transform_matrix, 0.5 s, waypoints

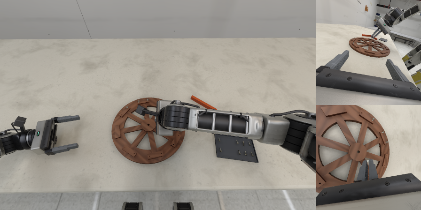R 410 1 67, 50 23 -83, 86 -3 51, 6. L 355 309 65, 27 -96 -11, -96 -27 0, 109. Base. Head 0 53. Camera 114 0 547, 60 0 -80, 0 -100 0
right matrix: -0.094 0.859 0.504 0.410 0.974 -0.026 0.226 0.001 0.207 0.512 -0.834 0.067; gripper: 0.006
left matrix: 0.032 -0.961 0.273 0.355 -0.102 -0.275 -0.956 0.309 0.994 0.003 -0.107 0.065; gripper: 0.109
base: 0.000 0.000 0.000
head: 0.001 0.925

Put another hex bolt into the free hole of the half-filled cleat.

right matrix: 0.389 0.837 0.386 0.439 0.786 -0.520 0.335 0.112 0.480 0.173 -0.860 0.058; gripper: 0.000
left matrix: 0.032 -0.962 0.273 0.355 -0.101 -0.275 -0.956 0.309 0.994 0.003 -0.106 0.065
head: 0.000 0.925
